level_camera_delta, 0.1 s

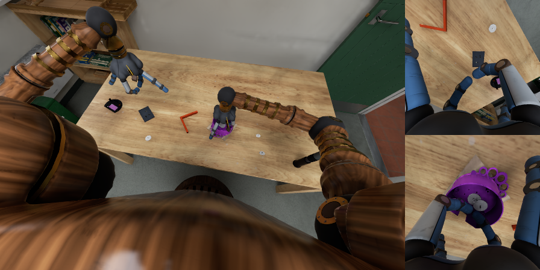R 136 750 449, 10 99 12, -79 0 62, 6, tips 0 -13 163, 136 0 165, 0 13 164, -136 0 165. L -323 523 508, 0 100 -1, -18 -1 -98, 7, tips 0 13 163, 146 0 157, 0 -14 162, -144 0 160. Base. Camera 820, 0 90 43, 100 0 0

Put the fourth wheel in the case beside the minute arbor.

R501476501494500505499t500500500i509500494m500500500r492500493 L500500500500500500499t500499500i500500500m500500500r497500497 B500500500
